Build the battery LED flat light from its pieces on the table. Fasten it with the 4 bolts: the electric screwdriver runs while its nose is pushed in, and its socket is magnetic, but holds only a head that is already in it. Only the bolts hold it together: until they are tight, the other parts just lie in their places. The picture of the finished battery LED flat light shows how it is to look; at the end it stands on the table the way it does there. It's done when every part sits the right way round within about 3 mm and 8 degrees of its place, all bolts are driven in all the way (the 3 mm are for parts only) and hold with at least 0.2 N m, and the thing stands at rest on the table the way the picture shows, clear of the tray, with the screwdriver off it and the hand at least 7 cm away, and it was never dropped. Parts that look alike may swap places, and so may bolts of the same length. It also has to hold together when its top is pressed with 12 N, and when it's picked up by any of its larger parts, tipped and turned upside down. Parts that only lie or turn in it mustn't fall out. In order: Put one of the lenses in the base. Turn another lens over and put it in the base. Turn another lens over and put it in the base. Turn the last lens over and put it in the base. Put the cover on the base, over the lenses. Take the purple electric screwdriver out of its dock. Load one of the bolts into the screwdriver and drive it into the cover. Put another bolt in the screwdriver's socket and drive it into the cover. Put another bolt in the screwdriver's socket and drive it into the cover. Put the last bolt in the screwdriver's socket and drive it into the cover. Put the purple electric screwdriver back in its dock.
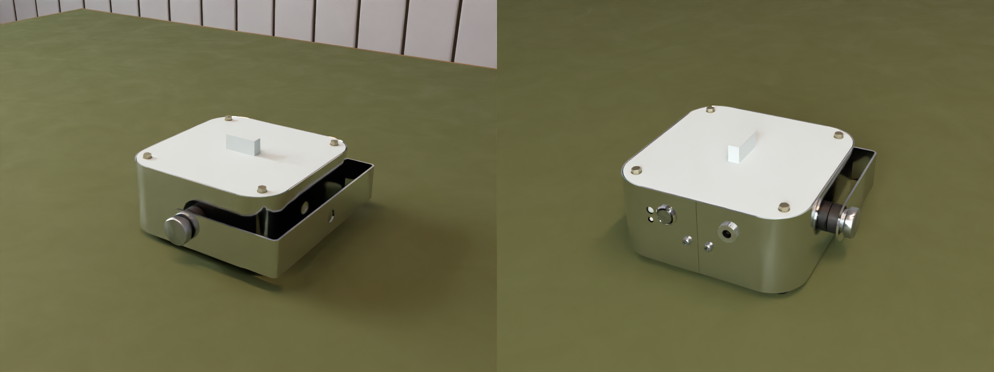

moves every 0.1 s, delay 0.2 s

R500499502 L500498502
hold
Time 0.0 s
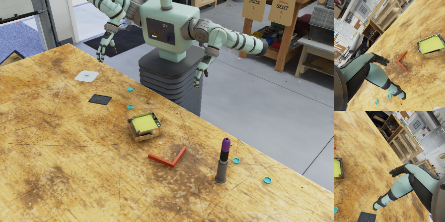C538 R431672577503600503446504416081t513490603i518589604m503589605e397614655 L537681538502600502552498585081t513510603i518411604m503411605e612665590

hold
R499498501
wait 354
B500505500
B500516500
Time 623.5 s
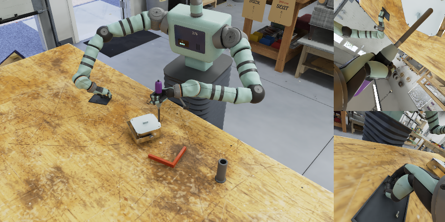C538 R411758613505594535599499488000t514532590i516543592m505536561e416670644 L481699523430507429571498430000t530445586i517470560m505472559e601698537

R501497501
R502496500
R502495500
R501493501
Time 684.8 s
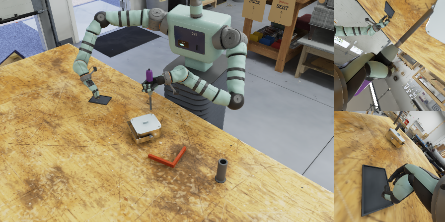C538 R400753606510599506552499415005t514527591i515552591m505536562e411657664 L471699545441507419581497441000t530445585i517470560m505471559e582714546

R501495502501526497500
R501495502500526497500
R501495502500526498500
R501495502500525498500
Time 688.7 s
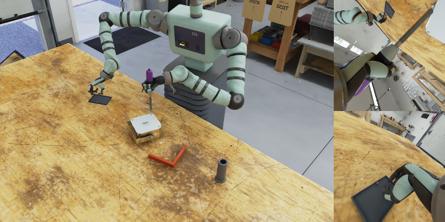C538 R400751607503593465401499489005t514527591i515552591m505536562e413666684 L471699545441507419581497441000t531445586i517470560m505472559e582714546

R502505492500501501500
R502507490500502501500
R503509488
R503509491500501500500
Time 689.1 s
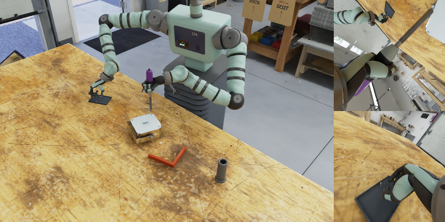C538 R400754604503594465400499490005t514527591i515552591m505536562e413668682 L471699545441507419581497441000t531445586i517470560m505472559e582714546

R502507496
R501504500 Lt497493496
R501502501
hold
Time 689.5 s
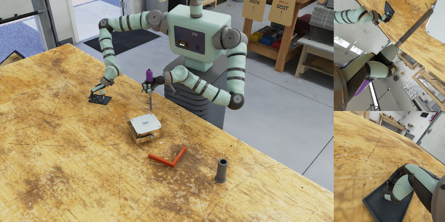C538 R401758601502594465400499491005t514527591i515552591m505536562e413673678 L471699545441507419581497441000t531445586i517470560m505472559e582714546

hold
Rt500504500i500498501
Rt500505500i500496501
Rt500505500
Rt500504500i500496501
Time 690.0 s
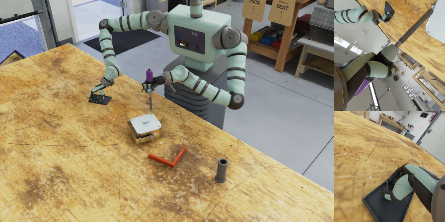C538 R401758601502594465400499491003t514528591i515551591m505536562e413674677 L471699545441507419581497441000t530445586i517470560m505472559e582714546

R501499500i501495500 Lm499490490
Rt500503500i501495500
Rt500498500i500499500
Rt500500499i500498498m500500499
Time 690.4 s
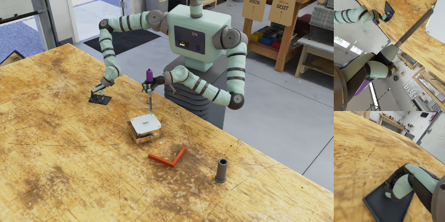C538 R401758601502594465400499491000t515533591i516546592m505536562e413674677 L471699545441507419581497441000t530445586i517470560m504471559e582714546

Rm500500498
R501497500t500502499i500498499 Lm500491489
R502495500m500500498
R502493499 Lm501491489
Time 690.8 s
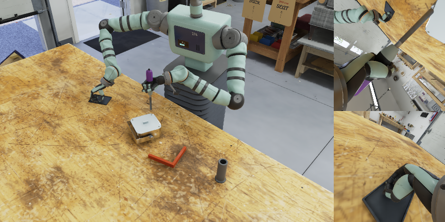C538 R401758601502594465400499491000t515532590i516545592m505536561e413674677 L471699545441507419581497441000t530445586i517470560m504471559e582714546

R502491499 Lt498493495
R502490500m500500499
R502490501i500499499
R501493501
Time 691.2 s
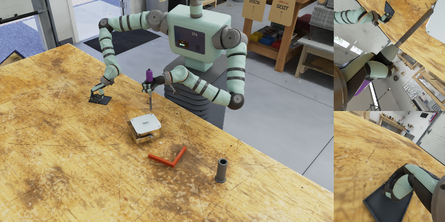C538 R401756601502594465400499491000t515533590i516544592m505536560e413673678 L471699545441507419581497441000t530445586i517470560m505471559e582714546

Li501491483
Ri500499500
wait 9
Li502491483
hold
hold
hold
R501497501i500500499
R501495501t500500501i500501500m500500502 Lt499493496
R501493501t500494500i499507500
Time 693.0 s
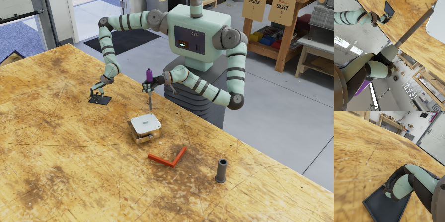C538 R401754601502594465400499491000t515533590i516544591m505536559e413671678 L471699545441507419581497441000t530445585i517470560m505471559e582714546

R501493501t500494501i499508501 Lm499490490
R501489503i499506500m500500502
R500483507
R500484509t500499500
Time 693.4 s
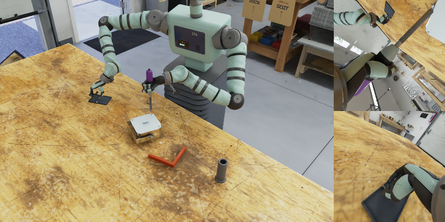C538 R401753601502594465400499491001t515530590i515549592m505536561e413670679 L471699545441507419581497441000t531445586i517470560m505471559e582714546

R500491509 Lm500491489
R501501506
R501510502
R502509500 Li501491483
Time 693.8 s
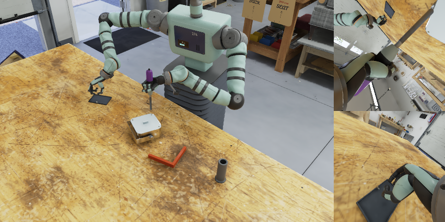C538 R401748604502594465400499491004t515527591i515552591m505536562e413666683 L471699545441507419581497441000t531445586i517470560m504471559e582714546

R502503500
Lm501491489
Lt498493495
hold
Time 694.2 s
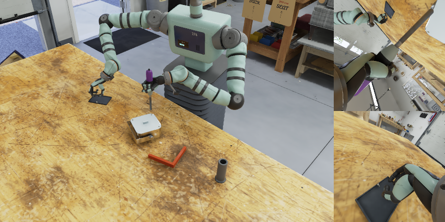C538 R401751605502594465400499491004t515527591i515552591m505536562e413668682 L471699545441507419581497441000t531445586i516470560m504471559e582714546

hold
hold
hold
Lt497493496
hold
hold
hold
hold
hold
Lm500490490
Li502491483
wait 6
Lt498493496
hold
Lm499491489
hold
hold
hold
hold
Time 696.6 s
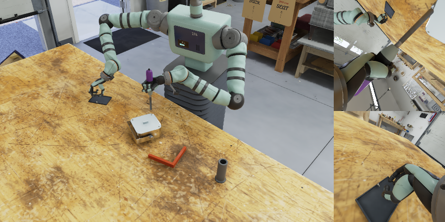C538 R401751605502594465400499491004t515527591i515552591m505536562e413668682 L471699545441507419581497441000t530445586i517470560m504471559e582714546

Lm500491489
hold
Lm501491489
hold
Lt499493495
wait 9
R502499499500501500500
R503501497500503500500 Lt498493496i501491483
R505503495500505500500
R506506493500507500500
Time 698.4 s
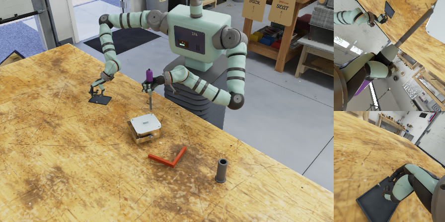C538 R401751604502594465400499493004t515527591i515552591m505536562e413668682 L471699545441507419581497441000t531445585i517470560m505472559e582714546

R507508490500508500500
R508508490500507501500e503522486
R505507494500505501500
R502505499e503513499 Lt497493496
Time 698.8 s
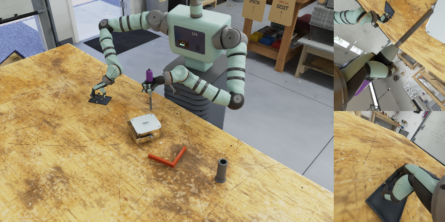C538 R403755600498594465400499503004t515527591i515552591m505536562e413674677 L471699545441507419581497441000t531445586i516470560m505472559e582714546

R501503501 Lm499490490
R501501502e502507503
hold
Ri500501501
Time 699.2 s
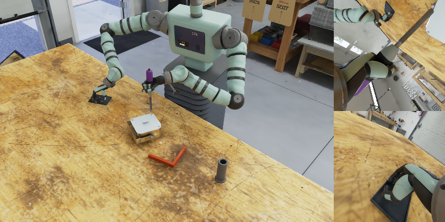C538 R403757600497594465400499506004t515527591i515551591m505536562e414679676 L471699545441507419581497441000t530445586i516470560m504471559e582714547

hold
Rt500505500i500496501 Lt498493495m501491489
hold
Ri500496501
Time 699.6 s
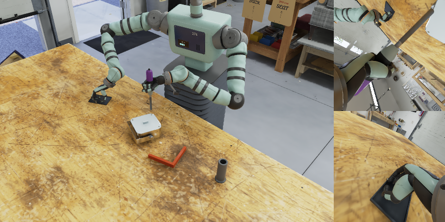C538 R403758600497594465400499506004t515527591i515551591m505536562e414680677 L471699545441507419581497441000t530445586i516470560m504471559e582714547

Rt500503500i500496501
Rt500503500i501496500
Rt500503500i501496500 Li502491483
Rt500504500
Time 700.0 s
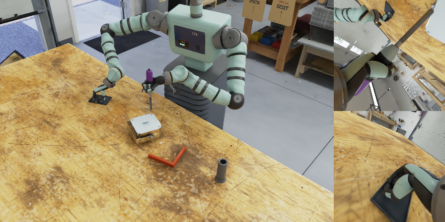C538 R403758600497594465400499506000t515532591i516545592m505536562e414680677 L471699545441507419581497441000t530445585i516470560m505471559e582714547

Rt500501499m500500499
Rt500502499i500498499m500500498
hold
Rm500500498
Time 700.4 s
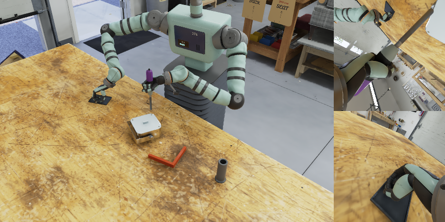C538 R403758600497594465400499506000t515534591i516543592m505536562e414680677 L471699545441507419581497441000t530445585i516470560m505471559e582714547

hold
hold
R502497500m500500499e501503501
R502494500
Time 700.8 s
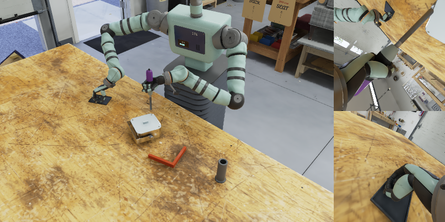C538 R403758600497594465400499506000t514534591i516543592m505536560e414680676 L471699545441507419581497441000t530445585i517470560m505471559e582714547

R501492501e501503504
R501491501 Lt499493496
R501490501e501501504
R501492501
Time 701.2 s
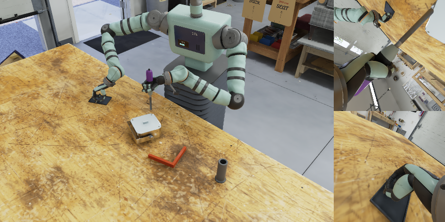C538 R403756600497594465400499506000t514534591i516543592m505536559e415681678 L471699545441507419581497441000t530445585i517470560m505471559e582714547

R501495501
R501497500
hold
hold
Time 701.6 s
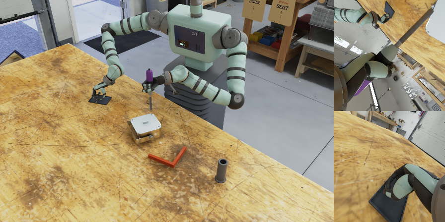C538 R403754600497594465400499506000t514534591i516543592m505536559e415681679 L471699545441507419581497441000t531445586i517470560m505471559e583714547

hold
hold
hold
Lm499491489
hold
hold
hold
Lt498492495
hold
Lm501490490
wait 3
Lt497492495
hold
